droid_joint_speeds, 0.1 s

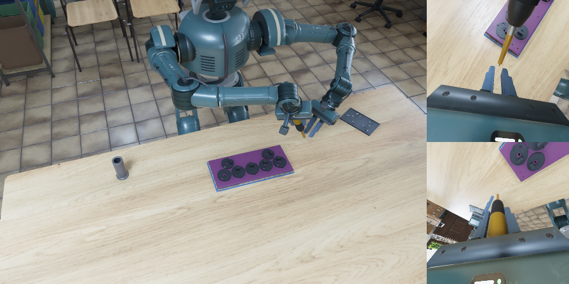R joints 98 -1 -90 70 -63 70 -82, 436 174 224, -17 47 -87, -53 -79 -32, 30. L joints 53 80 -62 117 101 -59 140, 403 269 100, 18 -49 -85, -94 -34 0, 15. Torso joints 326. Base. Camera 1074 -352 1031, -61 20 -77, 31 95 1

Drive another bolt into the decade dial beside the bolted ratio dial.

[0.15, 0.09, -0.02, 0.12, -0.02, 0.18, 0.00, 1.00, 0.00, 0.16, 0.02, -0.02, 0.07, -0.09, 0.16, 0.92, 0.001, 0.000, 0.000, 0.00]
